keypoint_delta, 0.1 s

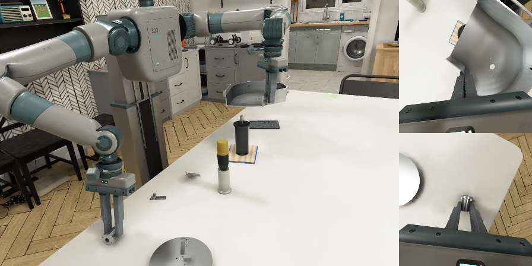R -283 542 571, -7 97 -25, -96 0 28, 24. L 251 339 1008, -1 100 2, -35 -2 94, 3. Base. Camera 563, -3 42 91, 100 8 0

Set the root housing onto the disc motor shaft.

R500502499490499503508499498 L462496452499500498496500507 B500500500
